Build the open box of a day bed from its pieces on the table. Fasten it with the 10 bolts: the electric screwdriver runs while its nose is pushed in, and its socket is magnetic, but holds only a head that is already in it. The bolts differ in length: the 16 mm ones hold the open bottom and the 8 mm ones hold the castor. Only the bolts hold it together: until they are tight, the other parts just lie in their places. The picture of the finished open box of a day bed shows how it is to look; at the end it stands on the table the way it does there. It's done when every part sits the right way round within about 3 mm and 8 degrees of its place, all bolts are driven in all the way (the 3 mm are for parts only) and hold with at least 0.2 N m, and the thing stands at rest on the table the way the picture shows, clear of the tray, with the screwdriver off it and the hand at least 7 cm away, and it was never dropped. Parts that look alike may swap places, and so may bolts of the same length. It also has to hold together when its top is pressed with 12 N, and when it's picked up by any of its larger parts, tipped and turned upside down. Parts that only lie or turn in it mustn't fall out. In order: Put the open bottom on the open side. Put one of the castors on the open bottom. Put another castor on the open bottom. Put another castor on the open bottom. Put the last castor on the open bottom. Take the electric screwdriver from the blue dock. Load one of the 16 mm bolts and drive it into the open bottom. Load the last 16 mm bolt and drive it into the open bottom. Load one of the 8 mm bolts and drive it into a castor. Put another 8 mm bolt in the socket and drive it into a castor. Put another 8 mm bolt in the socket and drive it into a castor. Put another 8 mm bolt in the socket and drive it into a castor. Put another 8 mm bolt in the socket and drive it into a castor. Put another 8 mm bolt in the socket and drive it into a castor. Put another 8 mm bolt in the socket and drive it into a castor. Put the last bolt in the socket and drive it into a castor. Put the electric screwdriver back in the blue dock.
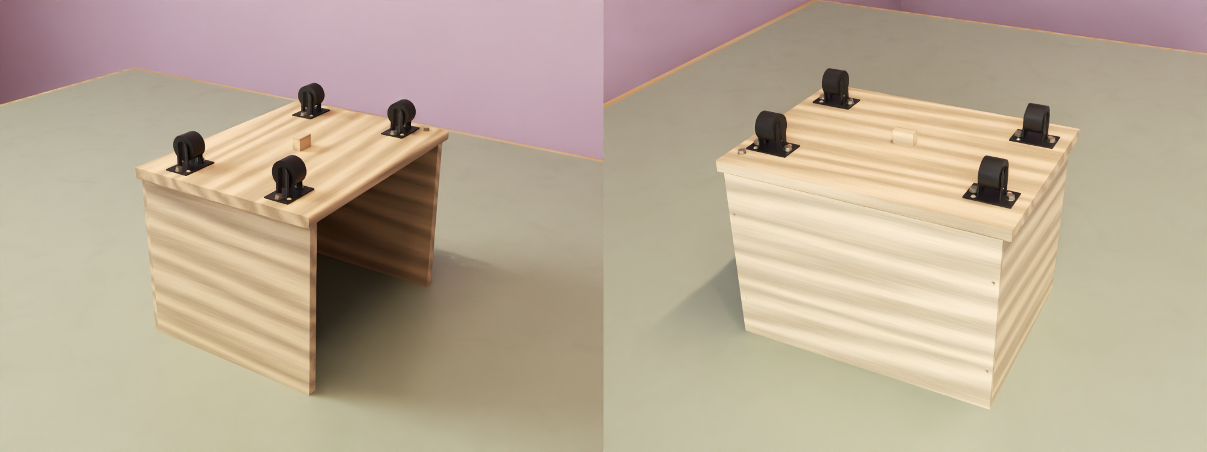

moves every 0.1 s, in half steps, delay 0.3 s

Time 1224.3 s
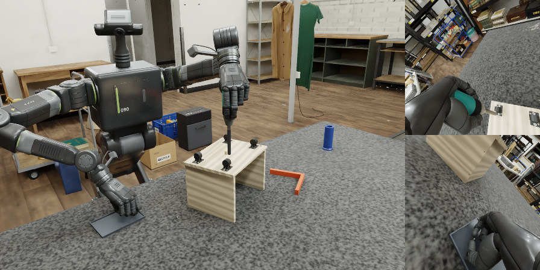C521 R430652464499600505594503467002t517535607i518559608m506544574r490540566l479539559e336574475 L519573468502600499491501600028t515480624i524437625m507437625r489457556l478458551e520547559

hold
Rt500503500i501495500
Rt500502500i500495500
Rt500503500
Rt500501500i499500500
Rt500501498i500498498r500500499
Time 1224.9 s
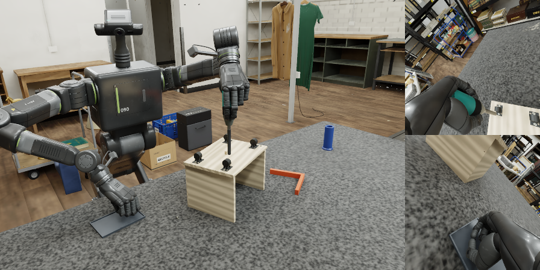C521 R430652464499600505594503467000t518539607i519554608m506544574r490540566l479539559e336574475 L519573468502600499491501600028t515480624i524437625m507437625r489457556l478458551e520547559

Rt500502498m500500497r500500497l500500498
Ri501496498
Rm500500497r500500497l500500497
Rm500500497r500500497
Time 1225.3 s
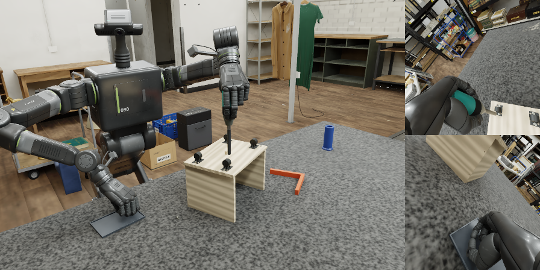C521 R430652464499600505594503467000t517539606i519553607m507544574r490540566l479539559e336574475 L519573468502600499491501600028t515480624i524437625m507437625r489457556l478458551e520547559

Ri500497499m500500497l500500498e490532509
Rm500500497r500501498l500501498
Rm500500497r500501498
Rl500501498
